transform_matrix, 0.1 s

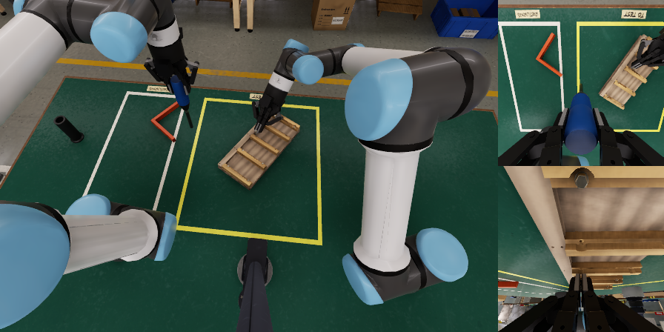R 480 29 64, -57 34 -75, -53 -85 1, 2. L 409 251 311, 1 0 -100, 0 -100 0, 35. Camera -96 7 845, 47 5 -88, 11 -99 0
right matrix: 0.630 -0.530 -0.568 0.480 -0.405 -0.848 0.342 0.029 -0.663 0.014 -0.749 0.064; gripper: 0.002
left matrix: 1.000 0.002 0.005 0.409 0.002 -1.000 0.001 0.251 0.005 -0.001 -1.000 0.311; gripper: 0.035

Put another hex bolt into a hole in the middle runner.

right matrix: 0.633 -0.530 -0.564 0.480 -0.399 -0.848 0.349 0.030 -0.663 0.005 -0.748 0.057; gripper: 0.000
left matrix: 1.000 0.002 0.001 0.409 0.002 -1.000 0.005 0.251 0.001 -0.005 -1.000 0.312; gripper: 0.020
